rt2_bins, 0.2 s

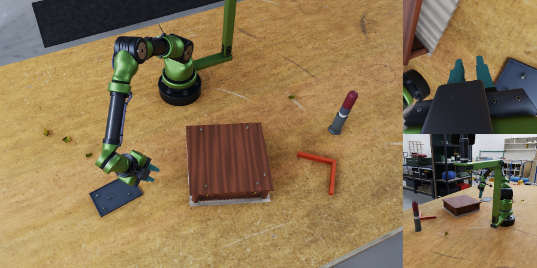R 352 -240 65, -11 51 -86, 50 -72 -49, 25. Camera 943 -341 1097, -53 24 -81, 41 91 1

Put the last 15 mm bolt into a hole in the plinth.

0 123 103 120 99 114 169 188
